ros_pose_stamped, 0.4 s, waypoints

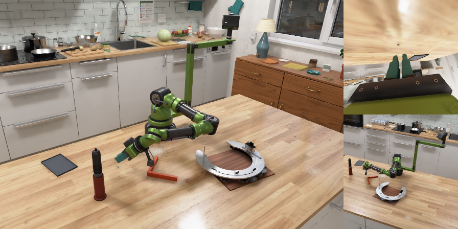R 159 -330 55, -63 -40 -67, 53 -85 0, 12. Camera 1101 -796 747, -71 56 -42, 61 79 3
pose: {position: {x: 0.1589, y: -0.3295, z: 0.0552}, orientation: {x: 0.877, y: 0.254, z: -0.392, w: 0.112}}
gripper: {position: 0.0121}

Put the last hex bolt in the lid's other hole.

pose: {position: {x: 0.1568, y: -0.3307, z: 0.0371}, orientation: {x: 0.885, y: 0.161, z: -0.430, w: 0.082}}
